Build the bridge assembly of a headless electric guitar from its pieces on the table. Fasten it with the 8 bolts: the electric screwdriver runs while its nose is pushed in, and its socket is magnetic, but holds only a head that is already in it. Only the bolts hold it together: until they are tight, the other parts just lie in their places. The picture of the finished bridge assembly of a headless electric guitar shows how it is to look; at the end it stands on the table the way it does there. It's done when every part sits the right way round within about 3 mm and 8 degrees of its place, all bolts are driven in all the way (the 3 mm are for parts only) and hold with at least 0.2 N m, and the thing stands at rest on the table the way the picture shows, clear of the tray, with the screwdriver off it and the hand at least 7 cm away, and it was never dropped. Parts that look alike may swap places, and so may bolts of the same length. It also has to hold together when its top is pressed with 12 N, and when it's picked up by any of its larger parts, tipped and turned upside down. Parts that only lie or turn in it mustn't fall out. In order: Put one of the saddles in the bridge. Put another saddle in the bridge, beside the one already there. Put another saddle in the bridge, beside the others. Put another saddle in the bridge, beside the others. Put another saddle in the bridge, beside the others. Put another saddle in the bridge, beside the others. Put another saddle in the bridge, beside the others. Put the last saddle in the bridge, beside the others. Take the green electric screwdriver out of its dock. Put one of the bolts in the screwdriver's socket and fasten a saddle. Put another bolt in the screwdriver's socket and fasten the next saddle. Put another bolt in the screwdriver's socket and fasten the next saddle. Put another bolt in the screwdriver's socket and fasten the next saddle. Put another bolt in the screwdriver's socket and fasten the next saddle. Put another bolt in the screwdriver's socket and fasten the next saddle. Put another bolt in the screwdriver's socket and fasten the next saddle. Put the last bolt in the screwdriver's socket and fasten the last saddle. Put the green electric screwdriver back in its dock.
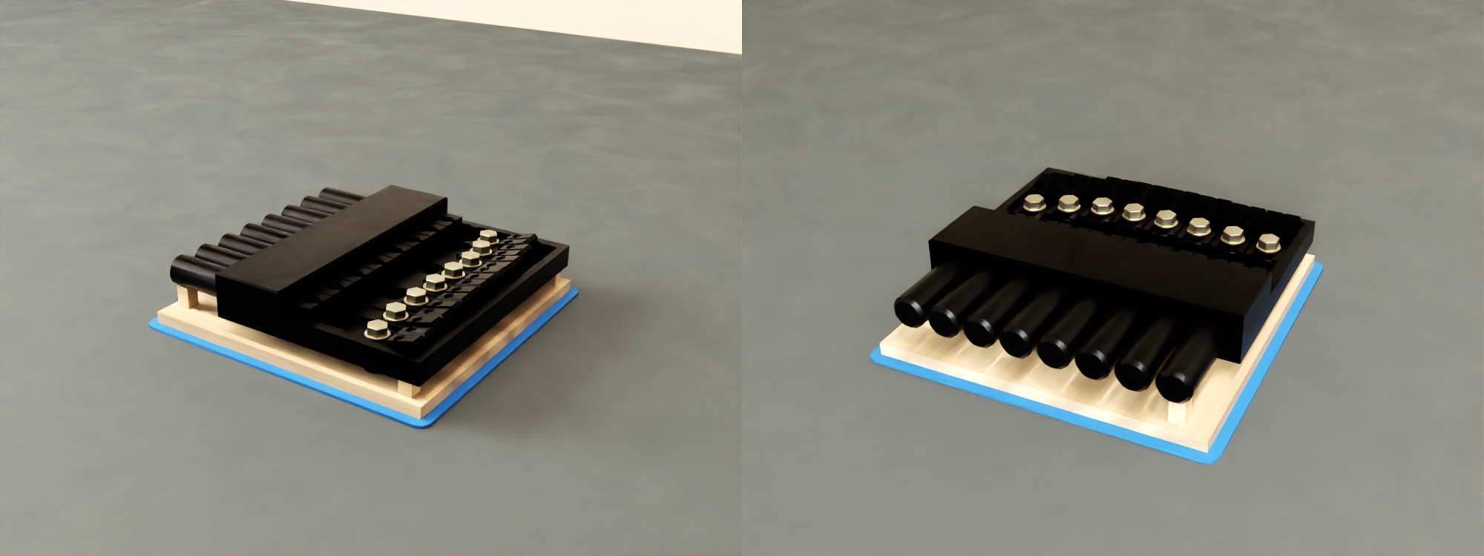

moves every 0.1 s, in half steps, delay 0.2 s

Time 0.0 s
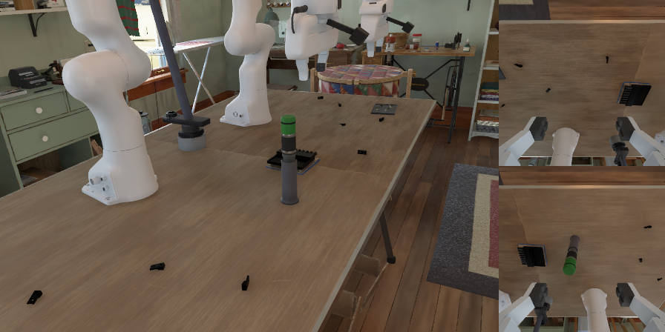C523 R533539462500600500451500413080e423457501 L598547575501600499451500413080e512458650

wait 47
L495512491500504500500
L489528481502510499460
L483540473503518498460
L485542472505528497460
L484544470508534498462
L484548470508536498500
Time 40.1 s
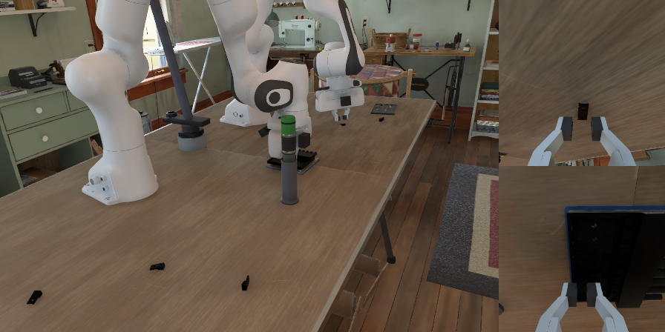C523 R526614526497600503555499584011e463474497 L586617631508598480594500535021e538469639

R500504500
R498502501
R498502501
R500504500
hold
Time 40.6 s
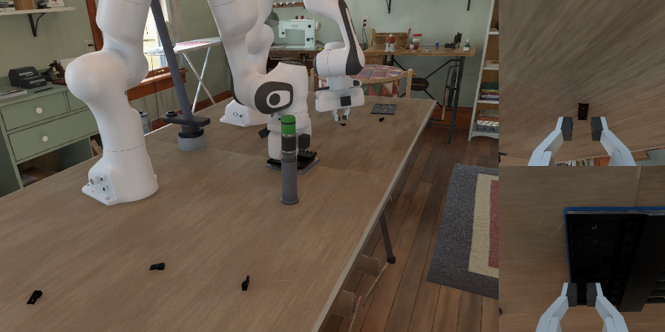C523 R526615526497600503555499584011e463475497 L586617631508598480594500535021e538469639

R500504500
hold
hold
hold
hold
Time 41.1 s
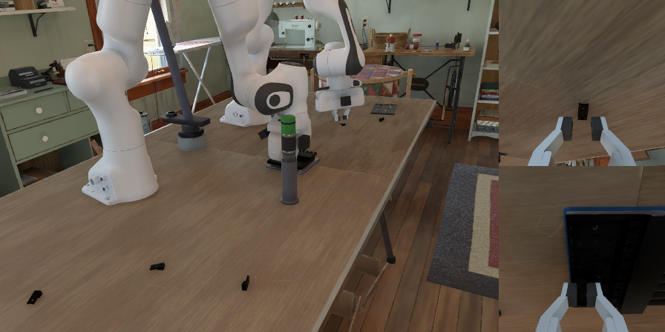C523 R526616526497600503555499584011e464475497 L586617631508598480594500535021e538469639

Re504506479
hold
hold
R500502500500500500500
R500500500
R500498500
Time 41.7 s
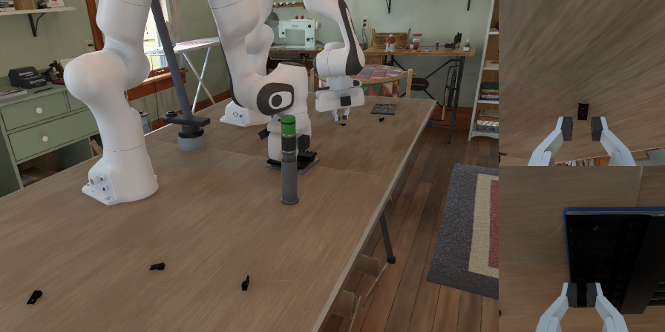C523 R526616526497600502555500584011e464476495 L586617631508598480594500535021e538469639

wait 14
R500500500500500500506
hold
hold
hold
hold
L502504499499506498500
L503510498499514498500
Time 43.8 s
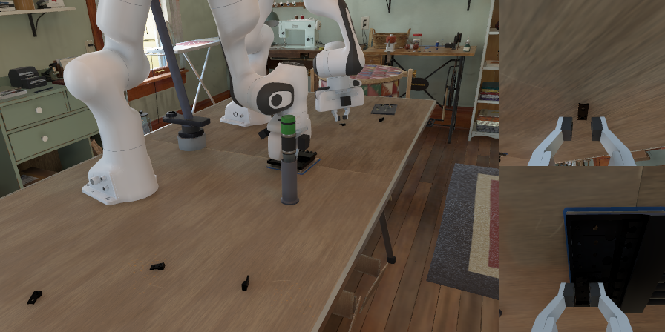C523 R526616526497600502555499584017e464475495 L586617631508598480594500535021e538469639

R500494500 L503514498500512500500
R500486500 L502512499
R500472500 L500508500
R499462498 L502504499
R501458497 L502504499
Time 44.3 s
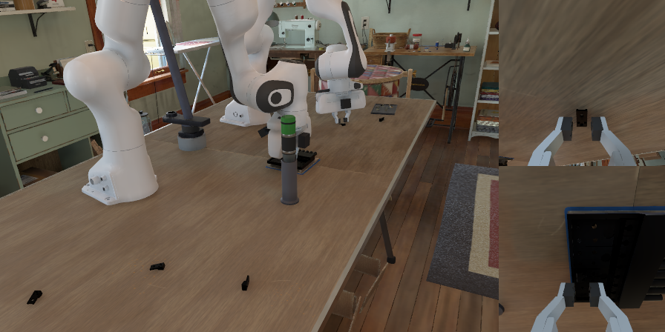C523 R526613526497600502555500584017e461474495 L586619631507598479596499528021e541471638

R499460498 L500504500
R500472500 L500504500
hold
L499502498
R500500500
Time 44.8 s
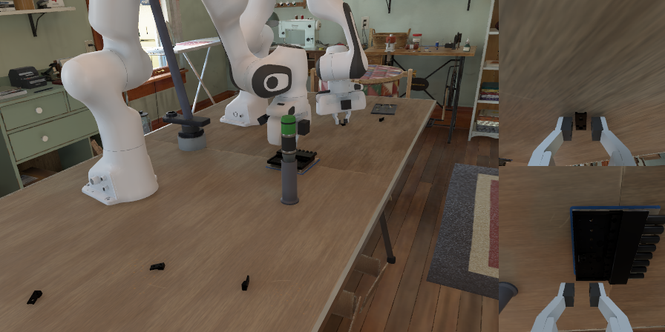C523 R526604526497600502555499584017e455469496 L586620630507598479596499528021e542471638

hold
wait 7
L502500499500500500488
hold
hold
L498500501500500500495
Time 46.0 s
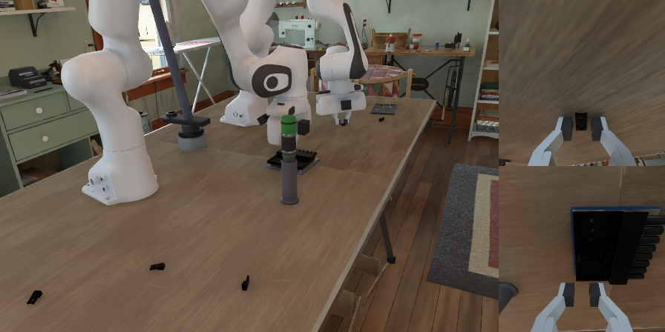C523 R526604526497600502555500584017e455469496 L586620630507598479596499528012e542472638

hold
L500500500
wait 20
L500492500
L499476498500502500500
L500464496497504499500
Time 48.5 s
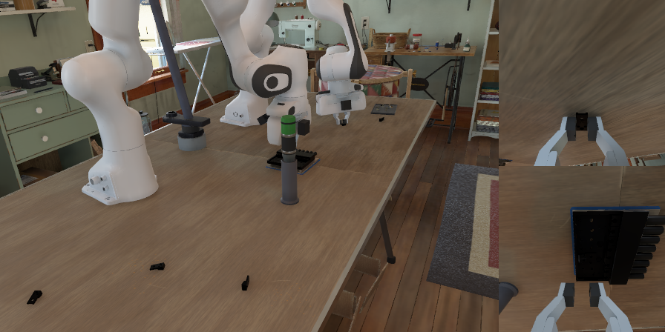C523 R526604526497600502555500584017e455469496 L586620630507598479596499528013e541471638

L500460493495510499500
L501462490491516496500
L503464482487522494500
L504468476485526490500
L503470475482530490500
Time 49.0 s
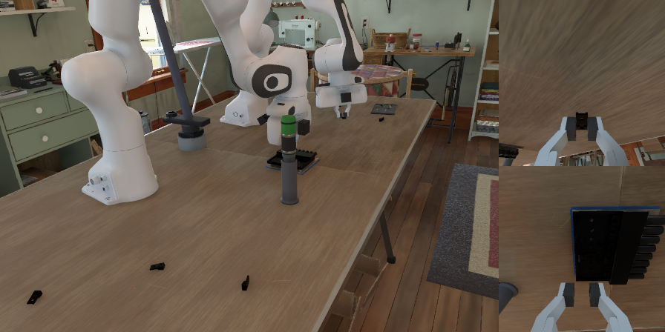C523 R526604526497600502555499584017e455469495 L586611628507596474598499519013e532465644

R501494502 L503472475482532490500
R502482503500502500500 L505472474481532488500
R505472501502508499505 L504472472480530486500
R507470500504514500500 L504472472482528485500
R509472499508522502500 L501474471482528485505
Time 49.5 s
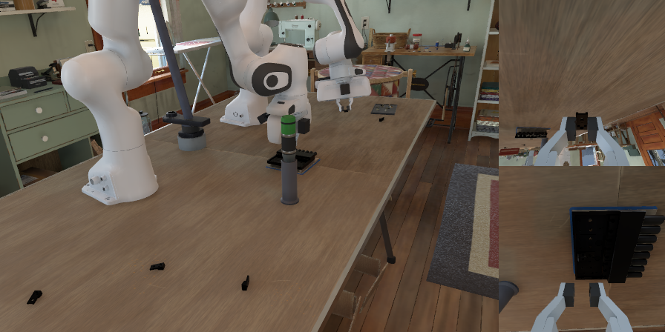C523 R526602526497600503556499583017e452467496 L587603621506590457599489491013e526461649

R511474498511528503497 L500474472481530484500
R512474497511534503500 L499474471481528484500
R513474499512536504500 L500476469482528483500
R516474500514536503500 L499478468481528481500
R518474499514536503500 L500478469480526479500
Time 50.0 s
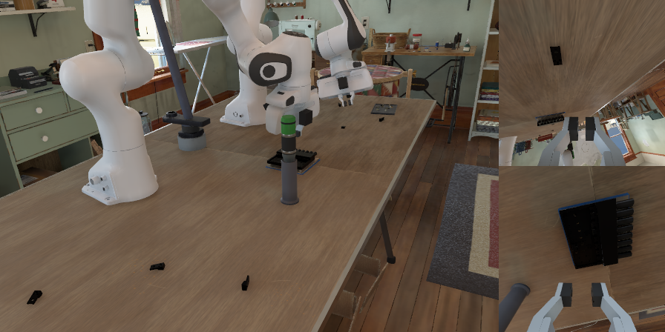C523 R529595526498599512575494566019e448465497 L587596613505581441590471468008e523460651

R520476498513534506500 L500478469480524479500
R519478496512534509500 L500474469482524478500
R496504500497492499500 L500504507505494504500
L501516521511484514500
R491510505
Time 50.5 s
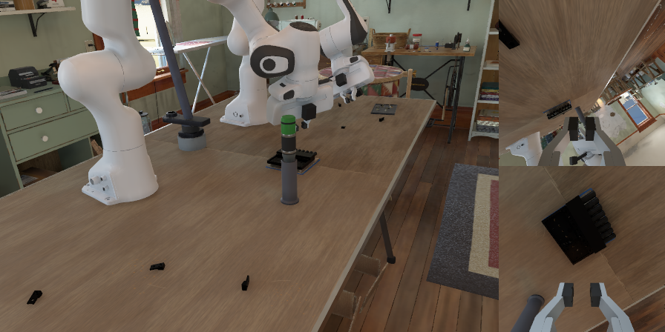C523 R534588525498597523591492540019e446464496 L587591605504570429574450456008e521459652

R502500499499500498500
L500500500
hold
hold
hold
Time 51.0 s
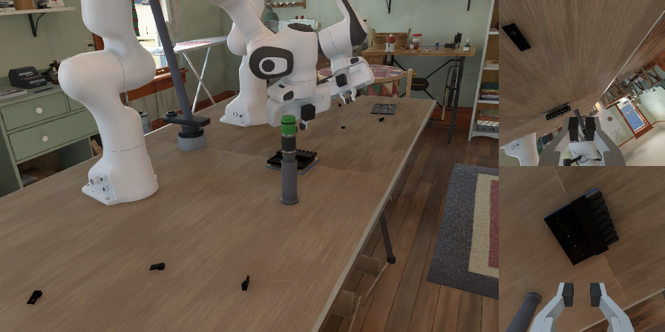C523 R532590526499598519587492549019e447464496 L587593608504574432580457459008e522460652

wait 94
L500506507503500501500
L501516518505500501513
L500524528510498505500
L498528532517496509500
L498528532523494512500
L497530530530492515500
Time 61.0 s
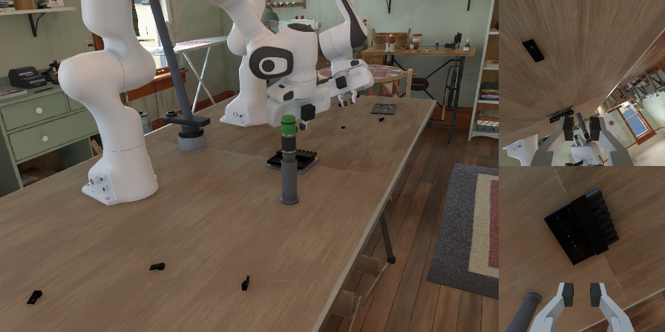C523 R532590526499598519587492549019e447464496 L587597613503579438582463457021e525460651

L497530530534492514500
L499530529536492513500
L498532524536492513500
L498536520535492512500
L497538514528492508500
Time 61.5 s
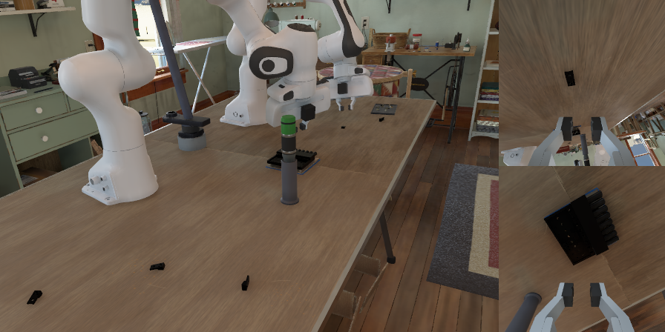C523 R532590526499598519587492549019e447464496 L587605621495593464589488456021e529463647

L497538507521494504500
L497536499513496502500
L497534495507498500500
L498526497
L499512498
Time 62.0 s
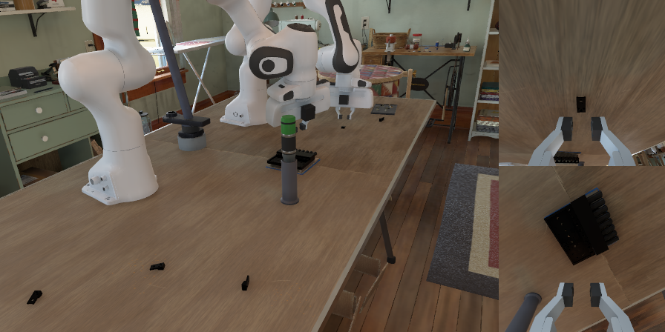C523 R532590526499598519587492549019e446464496 L586616622491598480592500460021e536468640

hold
hold
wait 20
L500502500
L499506498
L496510498500498500500
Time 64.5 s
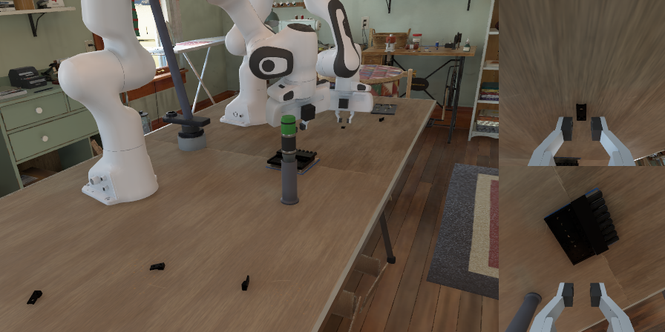C523 R532590526499598519587492549019e447464496 L586617622492598480592500460021e538469639

L496510498
L499510498
L499508498
L499506498
hold
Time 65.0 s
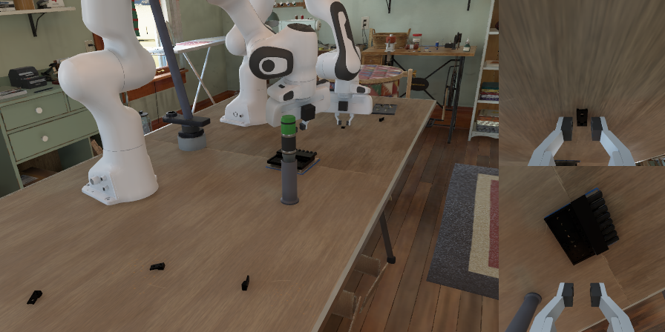C523 R532590526499598519587492549019e447464496 L586619622492598480592500461021e540470638

L502502499
L500502500
L499504498
hold
L500502500
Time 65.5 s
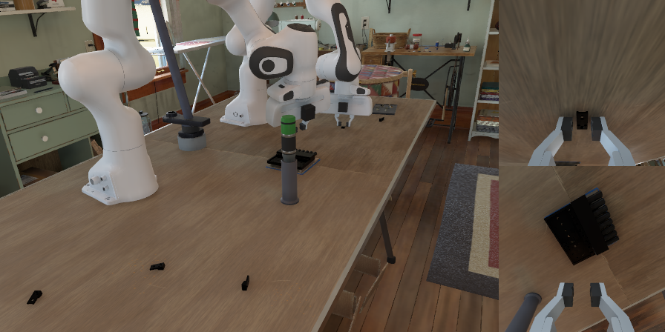C523 R532590526499598519587492549019e447464496 L585620621492598480592500460021e541471637

L500502500
hold
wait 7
L501498502
hold
L500498500
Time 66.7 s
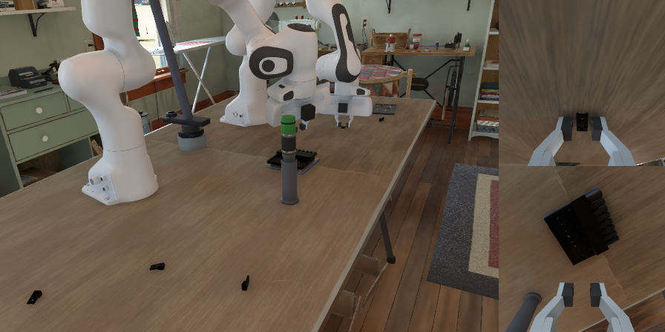C523 R532590526499598519587492549019e447464496 L585621621492598480592500460021e541471637

L498500501500500500488
L500500500
L500500500
hold
hold
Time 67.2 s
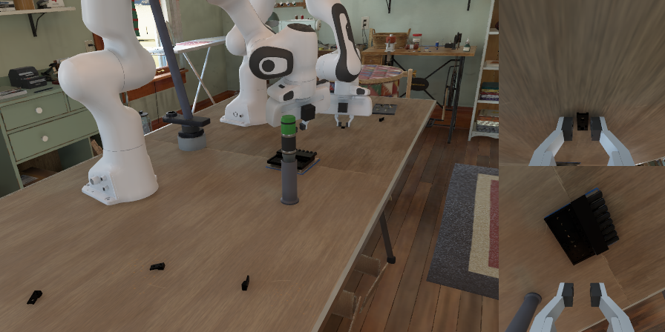C523 R532590526499598519587492549019e447464496 L586620621492598480592500460013e541471637

hold
L500500500500500500495
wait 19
L499488498
L498470497498502501500
L498452489493504500500
L492446484487508498500
L492444475480512498500
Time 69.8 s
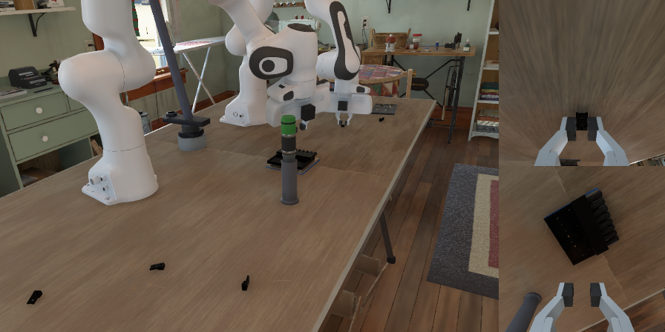C523 R532590526499598519587492549019e447464496 L585615621492597478591499459013e536467640

L489448470473518498500
L488450465467520496500
L486456462466518497500
L486458457465518496500
L486460454465518493500
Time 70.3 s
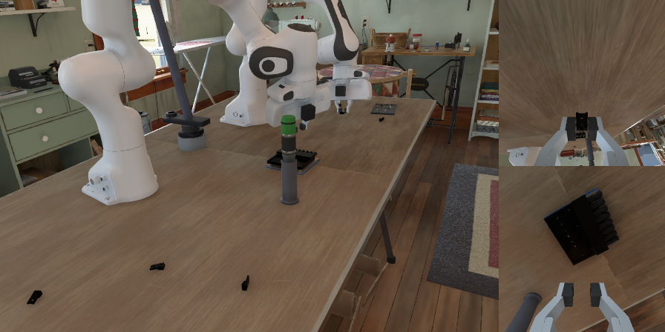C523 R532590526499598519587492549019e447464496 L582602613491591459585486449013e524461648

L488462453464518491500
L488468453466516490500
L487470452466514490500
L484470451466514490500
L483470449465514488500
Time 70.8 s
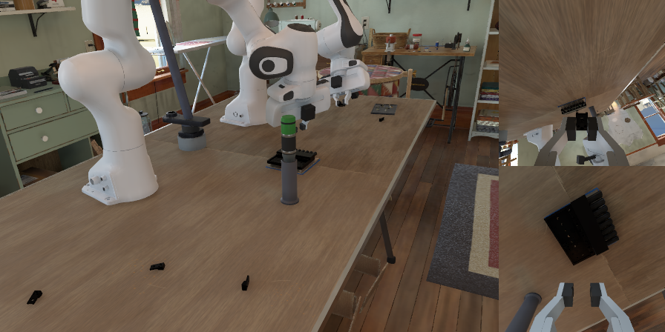C523 R532590526499598519587492549019e447464496 L579593601489575435574463444013e520459651

L483470449464514487500
L484470451466512486500
L484470451465510484500
L483472449465510484500
L482472448465508484500
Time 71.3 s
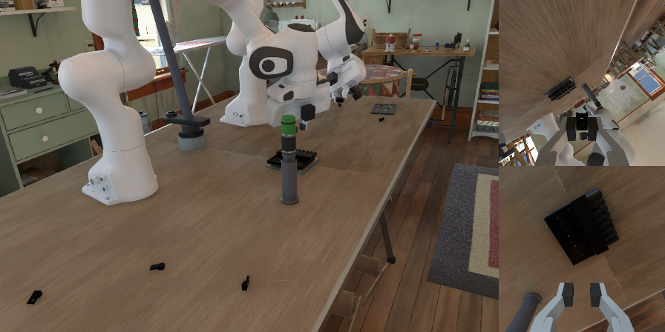C523 R532590526499598519587492549019e447464496 L574585588488554417561438451013e519459651

R505490497503502501500 L484470447465506484500
R517474494507504500500 L482470448466506483500
R525464492514508501500 L483474449465504481500
R528462492522514501500 L484478451465502481500
R525462492527518502500 L484480451466502483500
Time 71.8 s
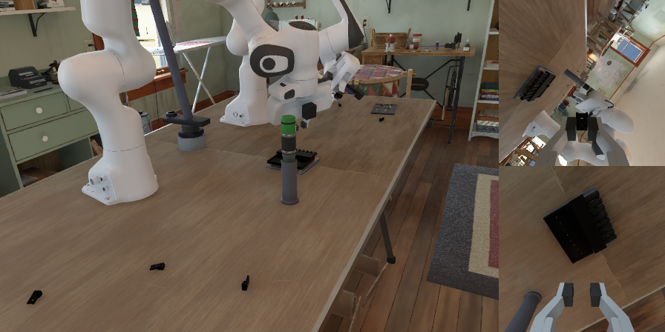C523 R534587525499597523588490547019e445464496 L570577574488527405546416470013e522460648

R525460492533520504500 L485480448466500483500
R524460490534520505500 L485480448465498481500
R524462490534520505500 L486480450465498481500
R526462493535518507500 L488480449465496481500
R527462495536518509500 L488480449466496483500
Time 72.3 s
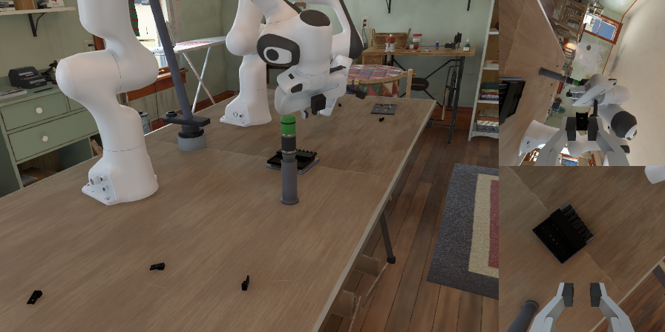C523 R541576523502588547595483527019e443463492 L566571560489498401529404499013e530464642

R529460494534518510500 L488482449468494482500
R529460494534516510500 L488484449468492482500
R530460496535514512500 L489484446468492482500
R529462499535514512500 L491486447470490485500
R529462506535514512500 L492488451478492490500
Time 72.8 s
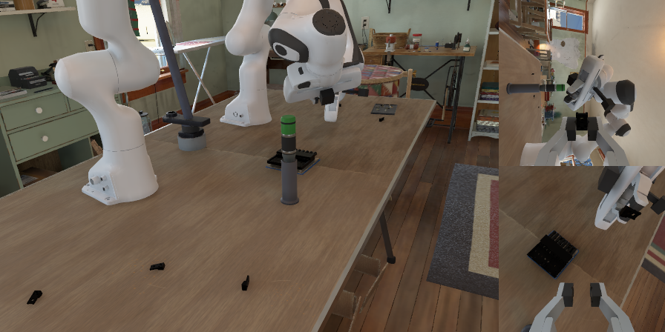C523 R548566522506570571599485506019e445466484 L562566546491470405511405529013e539472632

R531464512536512513500 L494492459485494495500
R529474520531510512500 L495496473492498495500
R522490533521508508500
R514504543513504506500 L499500498500500500500
R507514543
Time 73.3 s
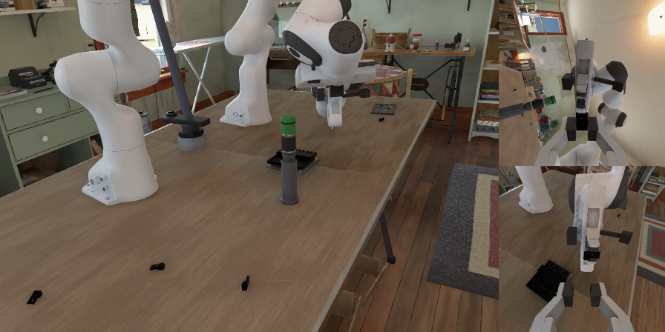C523 R557557526509546588600497492019e450471477 L561563536493456410502410544013e543477627

R503512528
hold
R500502500
hold
hold
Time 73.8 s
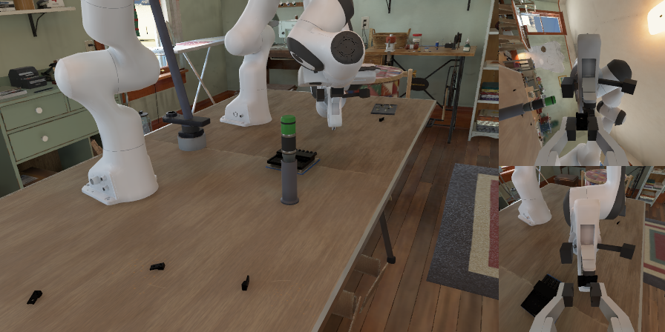C523 R558559532508544589600499491019e453473476 L561563535493456410502410544013e542477627

R500500500
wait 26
R500508507502498499500
R500514512
R501512513500498500500
R502506511
hold
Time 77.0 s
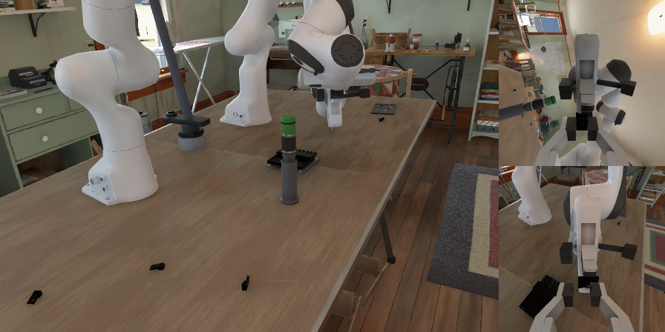C523 R558561534508544590600499492019e454474476 L561563535493456410502410544013e542477627

R500502504
R502502503
R500502504
R501500502
R499500503
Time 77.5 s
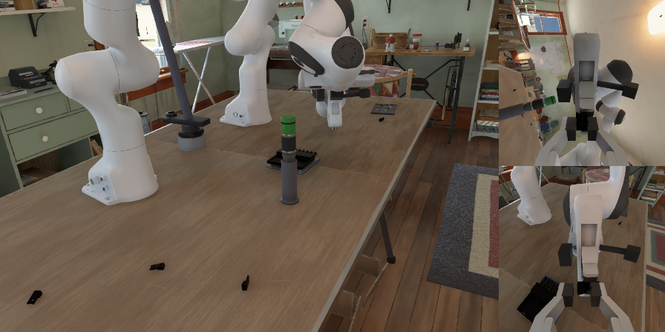C523 R558562536507544590600499492019e455475476 L561563535493456410502410544013e543477627

R499500503
R499502503
hold
hold
R500500500500500500490
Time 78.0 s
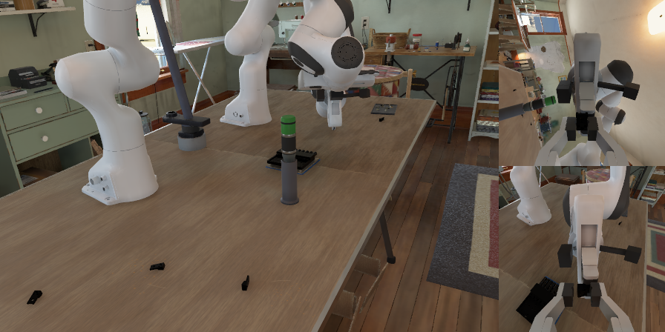C523 R558562536507544590600499492019e455475476 L561563535493456410502410544013e543477627

hold
hold
R500500500500500500496
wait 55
L500500500500500500514
L500500500500500500509
hold
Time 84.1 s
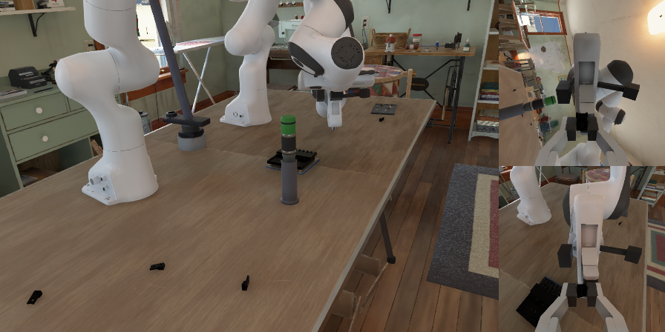C523 R558562536507544590600499492011e455475476 L561563535493456410502410544013e543477627

hold
hold
hold
R499498498 L502502503
R497494488 L503508517
R493488474 L506518536502500499515
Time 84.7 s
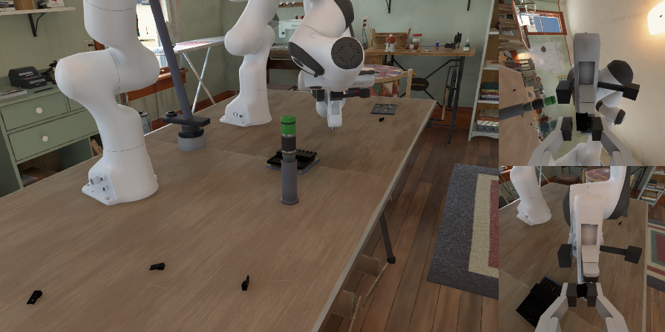C523 R558562536507544590600499492011e455474476 L561563536493456410502410544022e543477627

R486490462496498498500 L509522553505498497500
R476498461490496492500 L512522563509496495500
R467514469483492487500 L520522568515492491500
R463526481477488486500 L527524568522490487500
R460534492472486484500 L532524565527490483500
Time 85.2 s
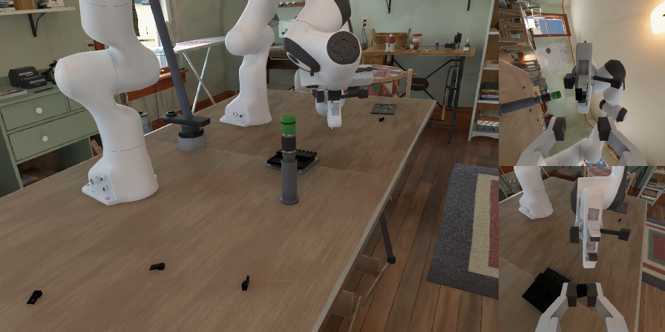C523 R553561528508549587600492496011e449470478 L564569550495463407497407537037e544476631

R458534497468486482500 L534524564528490481500
R459534502468484482500 L536522563530492480500
R461536500469482484500 L535520561533492480500
R463538504469480484500 L536516560534492479500
R466536506469480484500 L535516561534492479500
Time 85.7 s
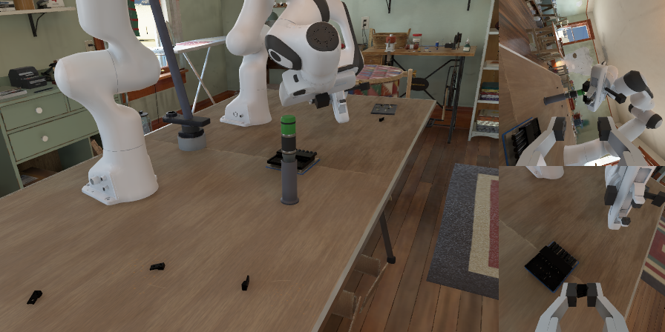C523 R542571526506569572596477514011e444464487 L572575567499489401478403511037e537468641

R466538506470480485500 L537516562534494479500
R468540505469480488500 L538516559534496479500
R471542506469480488500 L541518560534498479500
R471542506469478488500 L540520562535498481500
R471542506470476490500 L540520562535500481500
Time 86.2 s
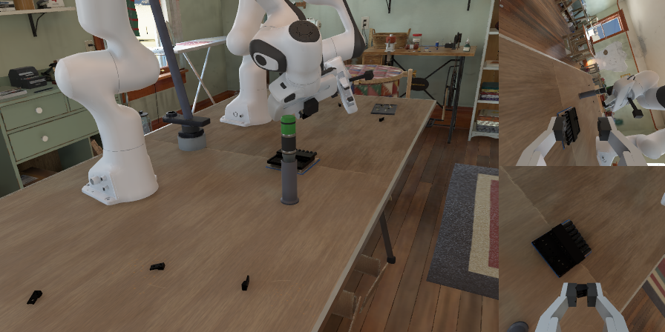C523 R534581528505586551588472539011e442462494 L582580584505519402460410481037e529462649

R471540506470476493500 L539520561535500481500
R472544508470476493500 L540520562535502481500
R474546507470476493500 L543518563535502481500
R475548508471476494500 L545520559535504481500
R475546508472474496500 L546522556536506483500
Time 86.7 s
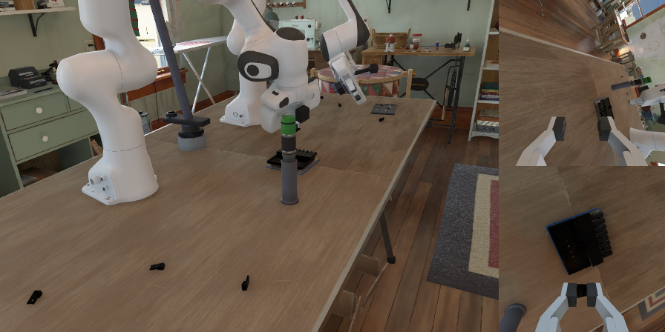C523 R526593529502596527574480564011e445463497 L593585601510547412446429455037e525461653

R473544509473474498500 L547524558537506484500
R475542508474478499500 L543524560537506484500
R481544507478482499500 L541522560536508485500
R489546504486486499500 L541522557536508485500
R494548501493492500500 L542524554536508485500
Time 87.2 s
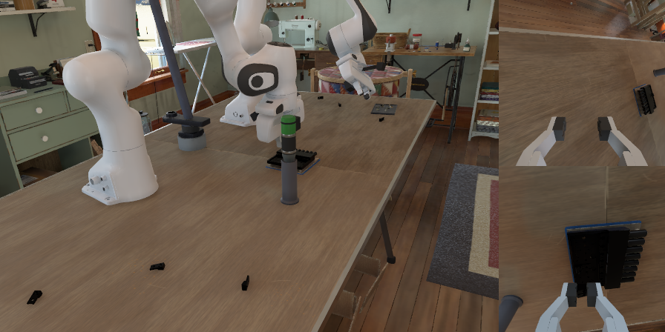C523 R520605531501600504558496582011e452467501 L604591617513571431433455441037e528461652

R500544500 L542528554537510487500
R502526499 L544532553538512489500
R502508499498500501500 L545538552538512489500
L545544548536510490500
L543550544533510492500
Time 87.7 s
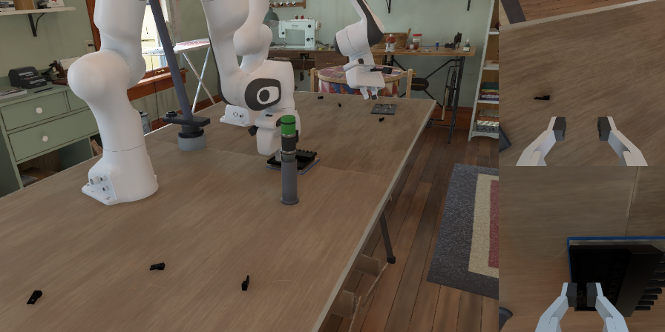C523 R520613531501600500555500584011e459471502 L615599632516588456423483438037e536465649

L539556530527508495500e553542461
L535560519519506496500
L524556504512504497500
L513546499
L505526492
